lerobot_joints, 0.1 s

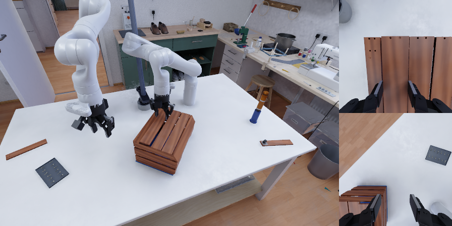R joints 53 23 66 91 -21 79 -26, 471 -280 303, 0 0 -100, -67 -74 0, 59. L joints 96 64 106 103 -61 98 -124, 340 17 195, 1 0 -100, 68 73 0, 48. Camera 1016 -216 807, -71 29 -64, 36 93 3
{"right_j1.pos": 52.7, "right_j2.pos": 23.1, "right_j3.pos": 66.4, "right_j4.pos": 91.5, "right_j5.pos": -21.4, "right_j6.pos": 79.4, "right_j7.pos": -26.5, "right_grip.pos": 69, "left_j1.pos": 96.1, "left_j2.pos": 63.7, "left_j3.pos": 105.7, "left_j4.pos": 103.2, "left_j5.pos": -60.7, "left_j6.pos": 97.5, "left_j7.pos": -124.2, "left_grip.pos": 57}

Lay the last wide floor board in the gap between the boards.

{"right_j1.pos": 52.7, "right_j2.pos": 23.1, "right_j3.pos": 66.4, "right_j4.pos": 91.5, "right_j5.pos": -21.4, "right_j6.pos": 79.4, "right_j7.pos": -26.5, "right_grip.pos": 69, "left_j1.pos": 95.6, "left_j2.pos": 63.9, "left_j3.pos": 105.0, "left_j4.pos": 102.7, "left_j5.pos": -60.7, "left_j6.pos": 97.8, "left_j7.pos": -124.4, "left_grip.pos": 45}
